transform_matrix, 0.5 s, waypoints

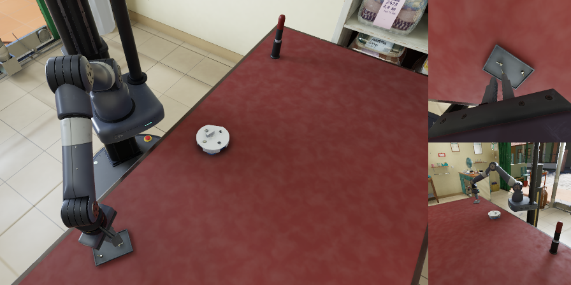R 562 -217 59, -9 9 -99, 63 -77 -13, 13. Base. Camera 1037 -154 966, -52 34 -78, 54 84 0
matrix: 0.773 0.627 -0.092 0.562 0.634 -0.768 0.094 -0.217 -0.011 -0.131 -0.991 0.059; gripper: 0.013
base: 0.000 0.000 0.000

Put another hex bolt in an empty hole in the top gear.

matrix: 0.760 0.646 -0.068 0.564 0.649 -0.756 0.082 -0.223 0.002 -0.106 -0.994 0.046
